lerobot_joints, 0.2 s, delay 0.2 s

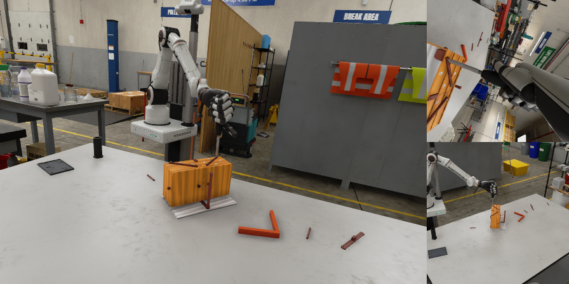R joints -69 16 112 28 -29 -85, 405 662 302, 88 34 -34, -36 93 3, 0, tips 91 136 113, 31 50 89, 7 51 78, -17 53 68, -42 61 68. Torso joints 478. Base. Camera 1132 1136 503, -80 -52 -30, -56 82 10
{"j1.pos": -68.7, "j2.pos": 16.5, "j3.pos": 112.2, "j4.pos": 27.7, "j5.pos": -29.2, "j6.pos": -85.3, "grip.pos": 0, "thumb_x.pos": 91.2, "thumb_y.pos": 136.2, "thumb_z.pos": 112.9, "index_x.pos": 31.2, "index_y.pos": 49.6, "index_z.pos": 89.3, "middle_x.pos": 7.4, "middle_y.pos": 51.1, "middle_z.pos": 78.2, "ring_x.pos": -17.3, "ring_y.pos": 52.5, "ring_z.pos": 68.2, "little_x.pos": -41.8, "little_y.pos": 61.1, "little_z.pos": 67.8, "t1.pos": 478.4, "forward.pos": 0.0, "left.pos": 0.0, "turn_left.pos": 0.0}

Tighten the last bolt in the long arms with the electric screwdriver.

{"j1.pos": -68.8, "j2.pos": 17.4, "j3.pos": 112.4, "j4.pos": 27.6, "j5.pos": -30.8, "j6.pos": -84.7, "grip.pos": 0, "thumb_x.pos": 90.6, "thumb_y.pos": 135.7, "thumb_z.pos": 113.5, "index_x.pos": 31.7, "index_y.pos": 49.7, "index_z.pos": 87.1, "middle_x.pos": 7.7, "middle_y.pos": 53.9, "middle_z.pos": 78.3, "ring_x.pos": -17.0, "ring_y.pos": 54.7, "ring_z.pos": 66.8, "little_x.pos": -42.1, "little_y.pos": 61.4, "little_z.pos": 68.0, "t1.pos": 478.2, "forward.pos": 0.0, "left.pos": 0.0, "turn_left.pos": 0.0}
